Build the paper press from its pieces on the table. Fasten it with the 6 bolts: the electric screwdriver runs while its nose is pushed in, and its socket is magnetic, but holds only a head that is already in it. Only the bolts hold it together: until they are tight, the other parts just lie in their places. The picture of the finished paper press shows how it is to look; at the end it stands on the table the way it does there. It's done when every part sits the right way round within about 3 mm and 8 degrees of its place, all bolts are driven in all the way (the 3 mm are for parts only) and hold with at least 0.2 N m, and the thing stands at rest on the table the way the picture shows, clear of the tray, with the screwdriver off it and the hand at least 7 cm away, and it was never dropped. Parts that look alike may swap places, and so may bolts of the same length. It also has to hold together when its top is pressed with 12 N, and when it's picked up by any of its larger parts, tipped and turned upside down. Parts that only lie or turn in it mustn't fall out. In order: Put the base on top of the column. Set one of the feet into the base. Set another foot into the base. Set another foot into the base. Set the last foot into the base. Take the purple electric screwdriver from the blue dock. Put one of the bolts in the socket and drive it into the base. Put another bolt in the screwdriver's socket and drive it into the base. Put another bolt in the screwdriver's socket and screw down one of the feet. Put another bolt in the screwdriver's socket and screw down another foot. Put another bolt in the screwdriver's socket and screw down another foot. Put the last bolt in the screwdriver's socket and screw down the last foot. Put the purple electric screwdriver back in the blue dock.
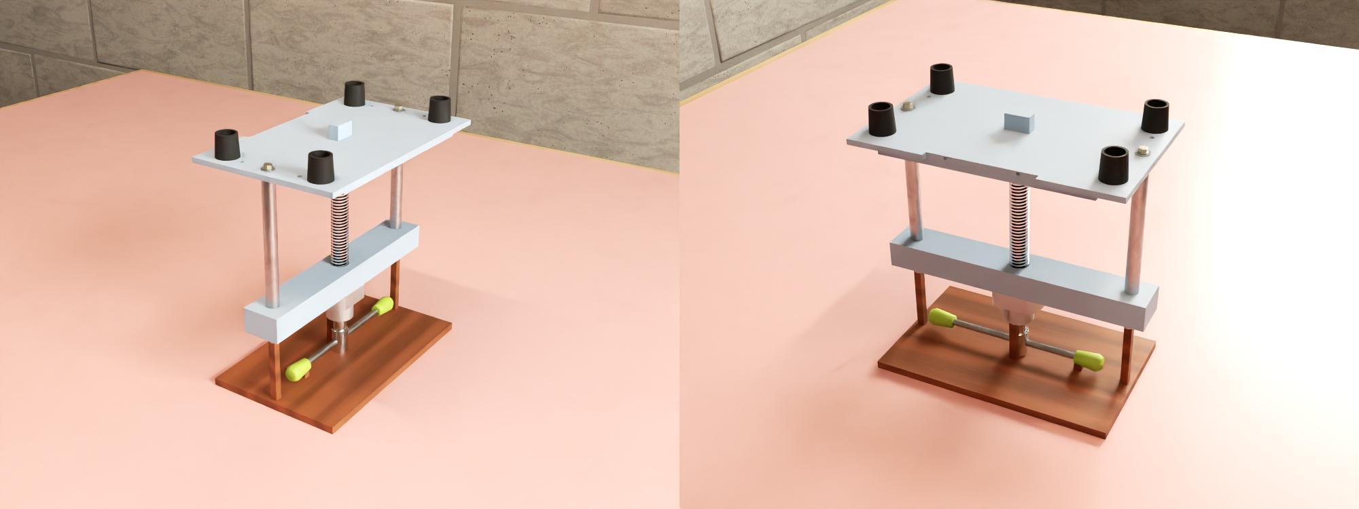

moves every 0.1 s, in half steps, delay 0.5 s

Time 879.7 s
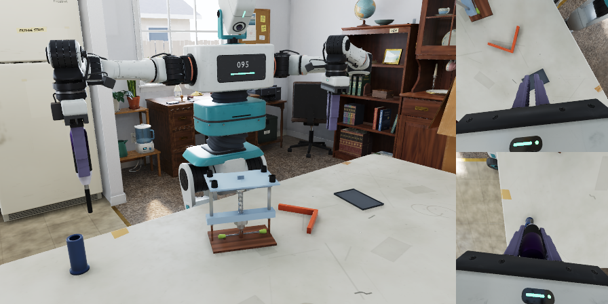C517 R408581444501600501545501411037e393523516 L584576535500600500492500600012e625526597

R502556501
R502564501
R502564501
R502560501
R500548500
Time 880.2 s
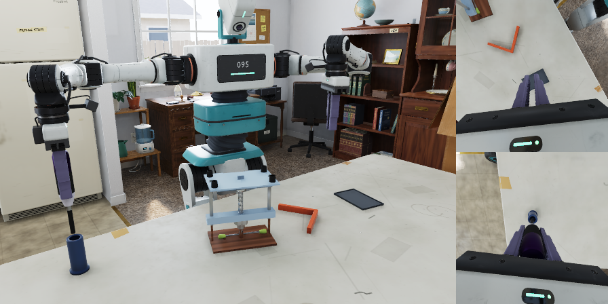C517 R401594442500600501545501411037e393526516 L584576535500600500492500600012e625526597

R498534499
R498520499
R502512501
R502508501
R502506501
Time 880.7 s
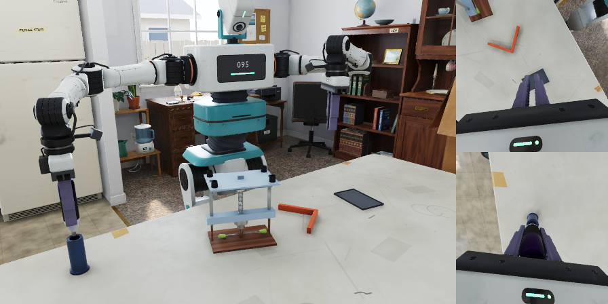C517 R401612442500600501545501411037e394531515 L584576535500600500492500600012e625526597

R500502500
R499500502
R499500502
hold
hold
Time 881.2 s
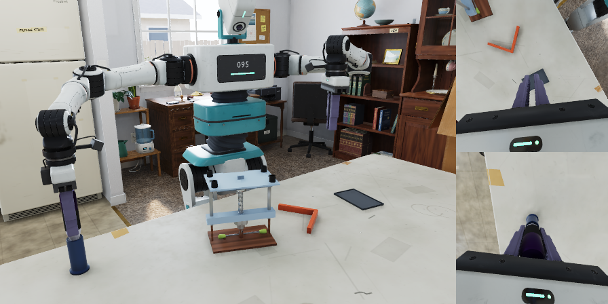C517 R401615442500600501545500411037e395532514 L584576535500600500492500600012e625526597

hold
hold
hold
hold
hold
R499502502502500501529
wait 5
R501490498
R500466500
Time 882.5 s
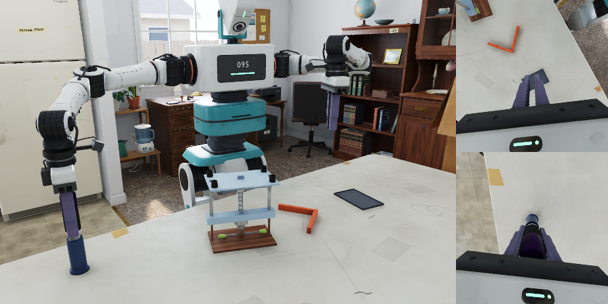C517 R401615442500600501545501411037e395532514 L584576536500600500492500600012e625526597

R502438501
R500414500
R500402500
R497404501
R500416500
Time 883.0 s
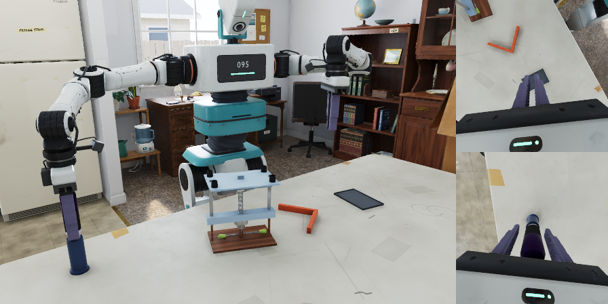C517 R401614442500600501545501411066e395531514 L584576535500600500492500600012e625526597

R502436501
R502458501
R500476500
R499488497
hold
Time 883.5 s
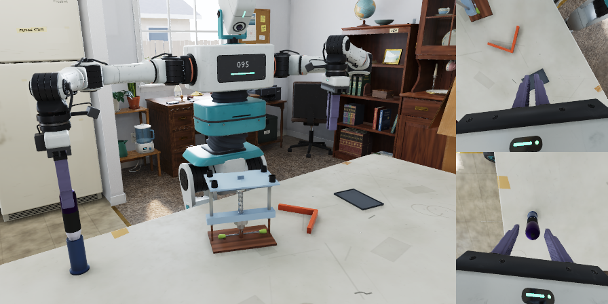C517 R401590442500600501545501411066e393526516 L584576536500600500492500600012e625526597

hold
R502500501
hold
hold
hold
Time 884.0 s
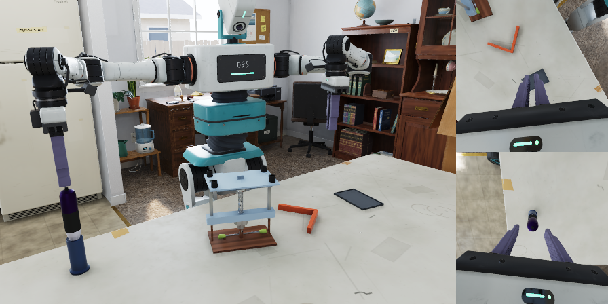C517 R401581442500600501545501411066e394524515 L584576536500600500492500600012e625526597

hold
hold
hold
hold
hold
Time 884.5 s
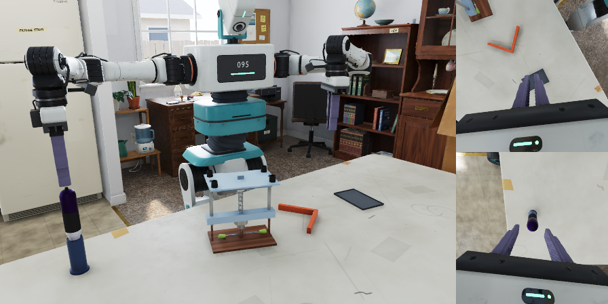C517 R401581442500600501545501411066e394524515 L584576536500600500492500600012e625526597

hold
hold
hold
hold
hold
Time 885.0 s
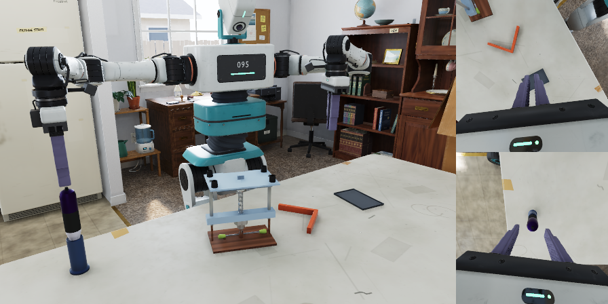C517 R401581442500600501545501411066e394524515 L584576536500600500492500600012e625526597

done
